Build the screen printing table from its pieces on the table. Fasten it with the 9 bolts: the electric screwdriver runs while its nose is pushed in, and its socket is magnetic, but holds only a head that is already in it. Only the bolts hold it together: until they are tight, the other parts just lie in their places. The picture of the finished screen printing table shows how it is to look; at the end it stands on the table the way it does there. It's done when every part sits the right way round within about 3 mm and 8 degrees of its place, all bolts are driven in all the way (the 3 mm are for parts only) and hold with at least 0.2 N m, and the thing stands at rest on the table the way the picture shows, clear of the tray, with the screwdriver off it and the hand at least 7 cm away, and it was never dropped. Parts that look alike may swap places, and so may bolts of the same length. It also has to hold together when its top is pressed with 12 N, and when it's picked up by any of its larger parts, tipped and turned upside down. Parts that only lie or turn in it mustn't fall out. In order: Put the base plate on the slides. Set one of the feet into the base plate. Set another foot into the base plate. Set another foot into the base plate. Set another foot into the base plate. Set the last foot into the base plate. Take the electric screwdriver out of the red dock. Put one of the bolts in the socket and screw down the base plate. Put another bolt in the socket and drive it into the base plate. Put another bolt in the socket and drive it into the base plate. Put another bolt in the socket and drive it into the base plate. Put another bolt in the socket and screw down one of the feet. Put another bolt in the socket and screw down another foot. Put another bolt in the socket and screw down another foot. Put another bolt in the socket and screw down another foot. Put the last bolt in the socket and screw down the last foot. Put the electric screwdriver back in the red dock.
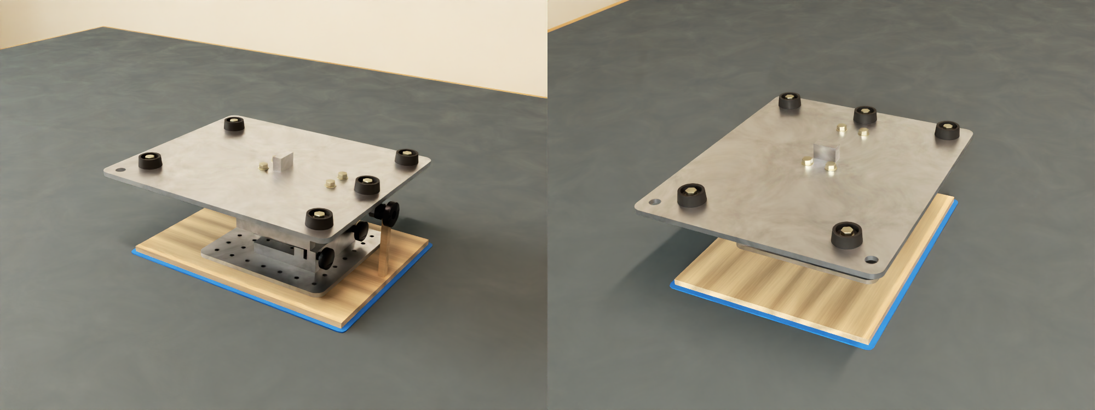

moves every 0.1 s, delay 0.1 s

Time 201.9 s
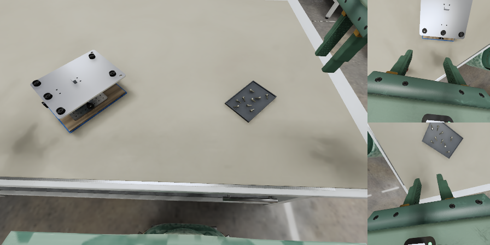C559 R561562318500600498506502600036e619518275 L379560324523596517563498422070e360537250

L447502494500471502500
L448502495501471502500
L450500497502472501500
L456499498502476501500
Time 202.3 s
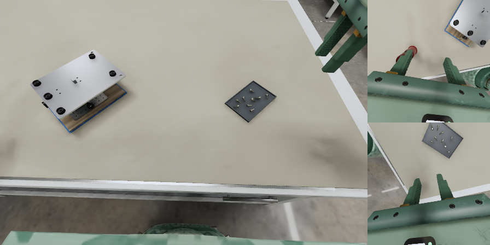C559 R561562318500600498506502600036e619518275 L357560322513596524590499457070e359534243

L469499499502483501500
L482499500502490501500
L492499500
L498499500500499501500
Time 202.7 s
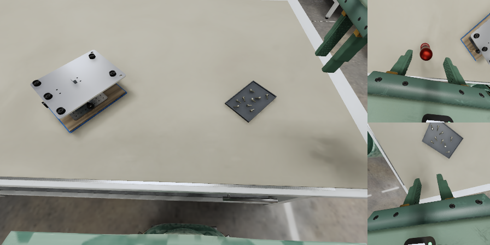C559 R561562318500600498506502600036e619518275 L342560322505596529598500482070e359533242

hold
L501500500500500500500
L500500500
hold
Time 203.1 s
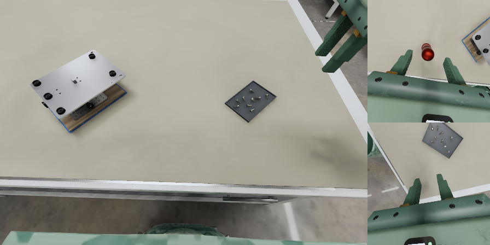C559 R561562318500600498506502600036e619518275 L341560322504596529599501484070e359533242

hold
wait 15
L501503501
L501510502
L501520503
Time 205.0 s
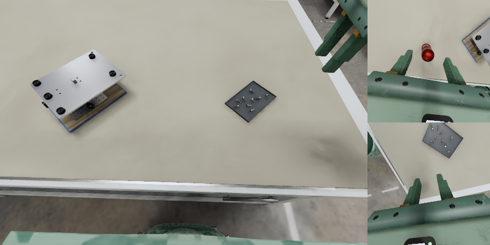C559 R561562318500600498506502600036e619518275 L342561323504596529599501483070e359534243

L501529503
L501534502
L500535500
L500529499
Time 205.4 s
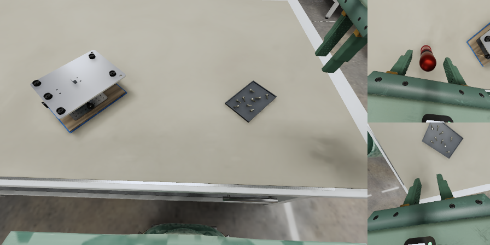C559 R561562318500600498506502600036e619518275 L342575324504596529599501483070e359533240

L500522499
L500516499
L500513499
L500508500
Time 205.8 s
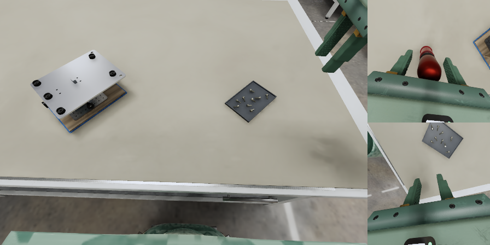C559 R561562318500600498506502600036e619518275 L342584324504596529599501483070e359533238

L500503500500500500460
L500500499500500500460
L500499499500500500460
L501499499500500500464
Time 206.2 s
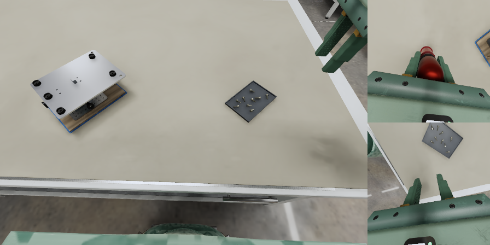C559 R561562318500600498506502600036e619518275 L342586324504596529599501483036e359533238

hold
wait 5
Le500496500
hold
hold
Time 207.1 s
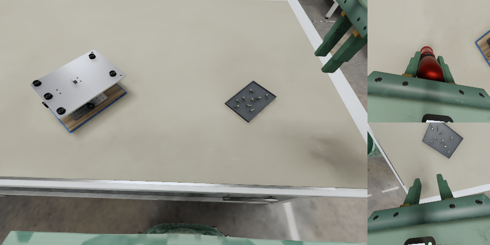C559 R561563318500600497506502600036e619519275 L342587324504596529599501483036e359533238

hold
hold
hold
hold
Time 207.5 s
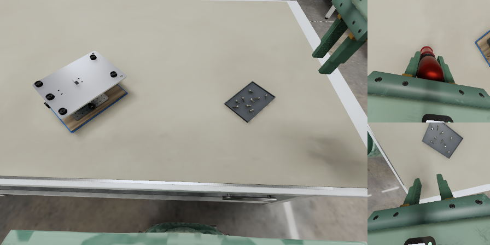C559 R561564319500600498506502600036e619519276 L342587325504596529599501483036e359534239

hold
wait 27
R500502501500499500475 L500497499
R498507503 L500491499
R497514507501498500500 L500483499
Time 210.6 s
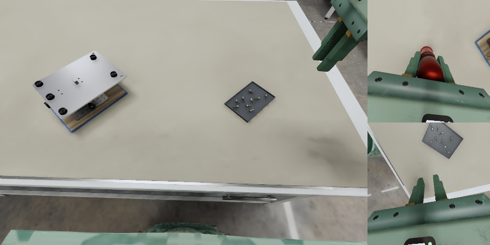C559 R561565319500600497505503600011e619519276 L342587325504596529599501483036e359534239

R496522513501497500500 L500474500
R494530517500496500500 L500465500
R492536519500495500500 L501455500
R491539519500494500500 L504449499
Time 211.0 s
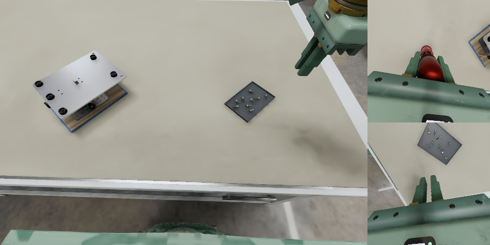C559 R559576325501600497500503600011e617523280 L342575325504596529599501483036e359533240

R491540517501494501500 L507447499500502500500
R492539516501495501500 L517455502500505500500
R493537515501495500500 L535470506499509501500
R494530513501496500500 L549483509499512501500
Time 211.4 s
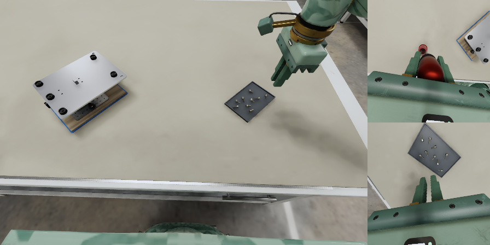C559 R555593333501600497492503600011e612531286 L347555325506596529598501479036e360535247

R495520510501497500500 L554490510499513500500
R497511506 L554492509499514500500
R498504502 L554491508499514500500
L554489508499514499500
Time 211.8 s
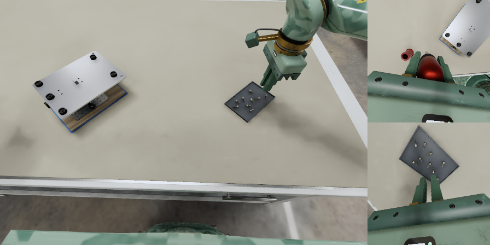C559 R553601336501600498488502599011e608536289 L370551329509596526592502460036e362536254

L553489510499514499500e509494523
L553490510500514499500
L553490509500514499500e511490523
L553490509500514500500e512487523
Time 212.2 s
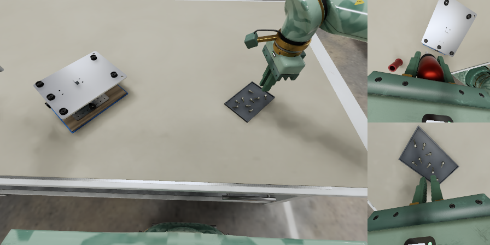C559 R553601337501600498488502599011e608536290 L393547334515596522581501442036e365535264

L552489509501514500500
L553489507501513499500
L555488506501513499500
L555489506501514499500e521487526
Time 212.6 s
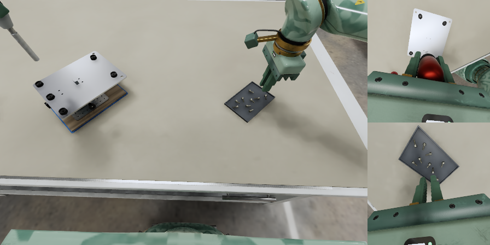C559 R553601337501600498488502599011e608536290 L416543338520596519568501427036e372530275

L551491507501513499500
L543493507501511499500
L532493506501509499500
L520494504501505499500
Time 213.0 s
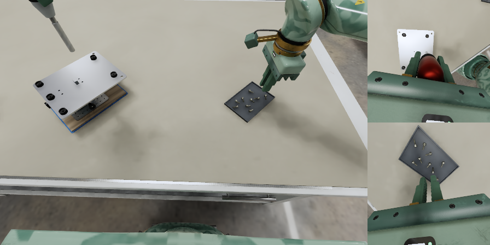C559 R553601337501600498488502599011e608536290 L436540341523596516554501416036e381526286

L509496502501502499500
L502498500
hold
hold
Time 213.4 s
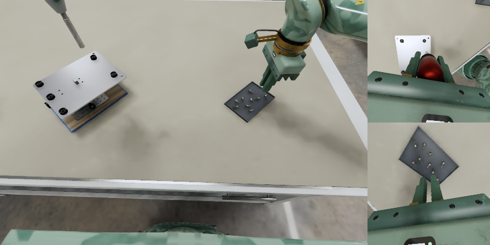C559 R553601337501600498488502599011e608536290 L440539342525595516551501414036e384525290

hold
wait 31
R500501500500501500500
R501503502499504500500
R501506505499508499500
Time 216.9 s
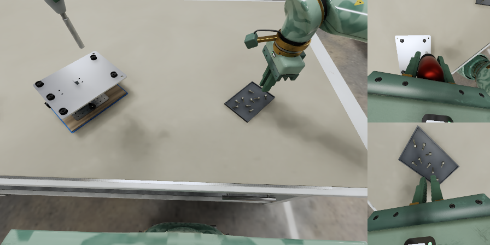C559 R553602337501600498490502599011e608536290 L440539342525595516551501414036e384525290

R500509508500512498500
R499511511500516497500
R499512512500517497500
R500513511500517496500
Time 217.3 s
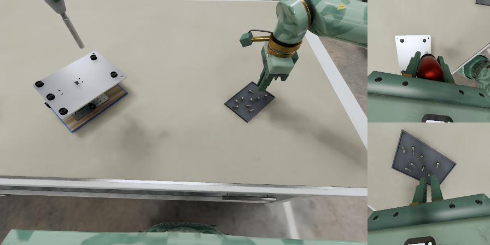C559 R552606342504600496510503599011e605539292 L440539342525595516551501414036e384525290

R500512510500517497500
R500509509500514497500
R500507506500510498500
R500504503501506499500
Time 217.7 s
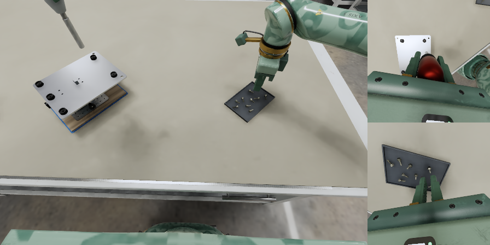C559 R552611347507600494532503595011e599541296 L440539342525595516551501414036e384525289

hold
hold
hold
hold
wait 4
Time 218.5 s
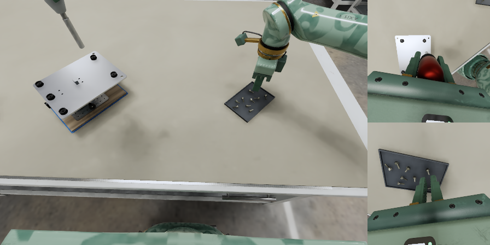C559 R552612348507600495535502593011e598542296 L440539342525595516551501414036e384525290

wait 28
R500500500
R500504500
R500510500
R500512500
R501511499
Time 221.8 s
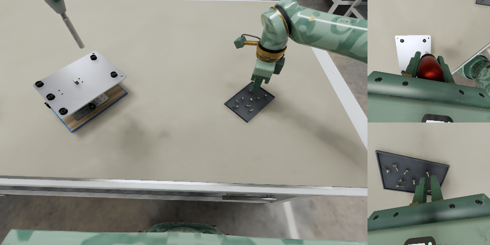C559 R552615348507600495535502594011e598543296 L440539342525595516551501414036e384525290

R501508499
R501505499
hold
R500499500500500500489
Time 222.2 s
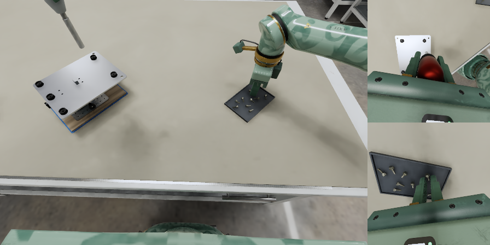C559 R552619348507600495535502593011e598546296 L440539342525595516551501414036e384525290

hold
R500499499
hold
hold
hold
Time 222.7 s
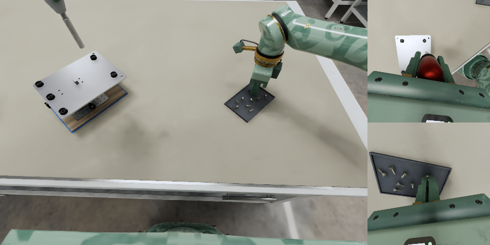C559 R552619348507600495535502593003e598546296 L440539342525595516551501414036e384525290

hold
hold
hold
Re500494502
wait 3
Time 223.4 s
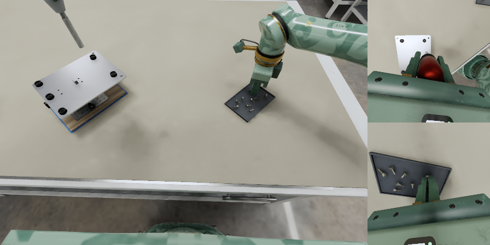C559 R552618348508600495535502594003e598544296 L440539342525596516551501414036e384525289

hold
hold
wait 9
R499494499
R497487499
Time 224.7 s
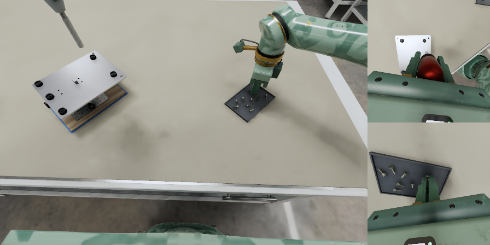C559 R552618348507600495535502593003e598544297 L440539342525595516551501414036e384525289

R489483498501499504500
R477483497502499508500
R466485497504499513500
R457487496505499516500
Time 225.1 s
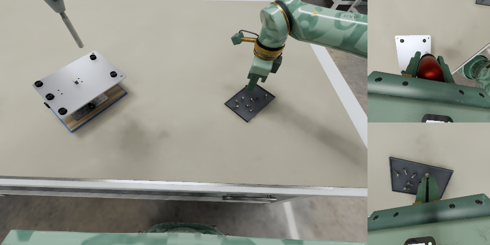C559 R545611347499600497534503594003e598542296 L440539342525595516551501414036e384525289

R454488495505498518500
R453488494506498518500
R453487493506499518500
R452486493506499518500
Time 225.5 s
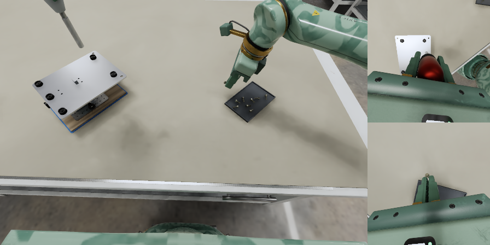C559 R524605345474597505531504595003e598546296 L440539342525595516551501414036e384525289

R452485494506498518500
R451485494506498519500
R450485494506499519500
R450485493507499518500
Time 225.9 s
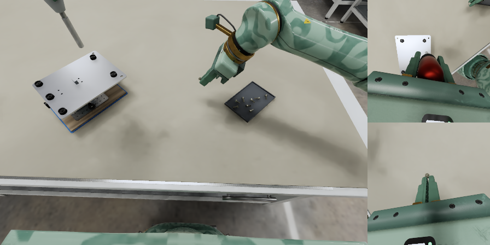C559 R502597343450586511528504596003e596553296 L440539342525595516551501414036e384525289

R451484494507499518500
R453484495507499518500
R454483495507499518500
R454482494507499518500
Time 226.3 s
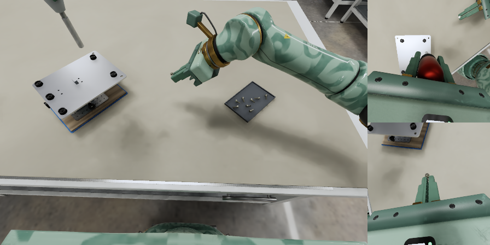C559 R481589340429569518526502597003e590562296 L440539342525596516551501414036e384525289

R454482494507499518500
R454483494507499518500
R454484493507499518500
R456484492507500517500
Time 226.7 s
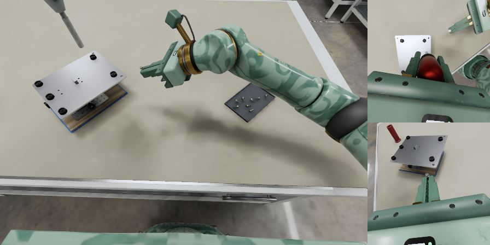C559 R461580338414546522524499597003e580572296 L440539342525596516551501414036e384525289

R465487492505500514500
R476491495504500510500
R488495498
R496498498501500502500
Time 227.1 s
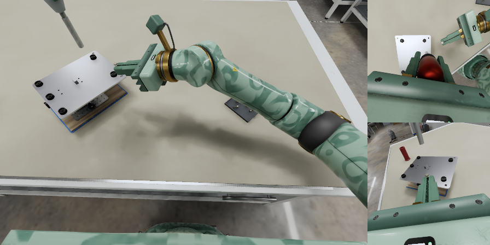C559 R448575335407529523524497597003e569580293 L440539342525595516551501414036e384525289

R500499499
hold
hold
hold
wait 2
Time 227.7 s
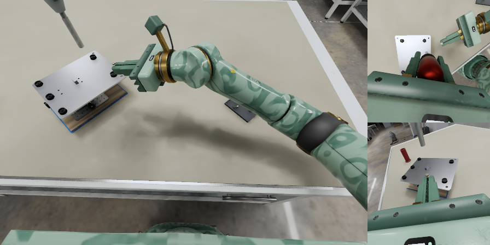C559 R448574335407528524524497597003e568581293 L440539342525595516551501414036e384525289

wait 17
L504498498
L510498497
L519497494
L527496491
L530497491499500500500
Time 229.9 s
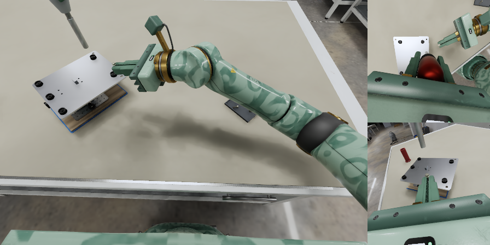C559 R448574335407528524524497597003e568581293 L444539341525596516551501414036e386524291

L528499491
L520502494
L510505496
L503504498500500499500
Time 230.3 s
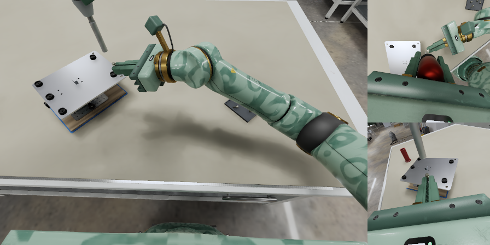C559 R448574335407528524524497597003e568581293 L456539338524596515551501414036e391522294

hold
hold
hold
hold
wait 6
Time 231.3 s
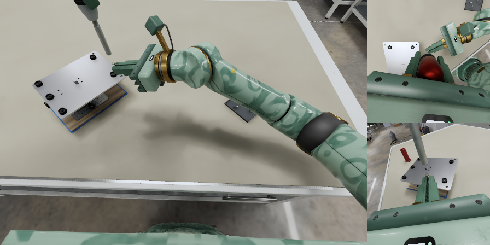C559 R448574335407528524524497597003e568581293 L457540337525596515551500414036e391523294

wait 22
L500499499
L501505498
L501512496
L501512497
L500507498
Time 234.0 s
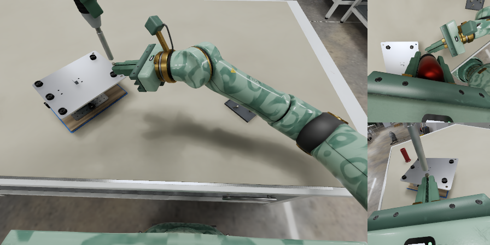C559 R448574335407528524524497597003e568581293 L457544337525596516551501414036e390525294

L500504499
L499502499
L500501499
L501499498
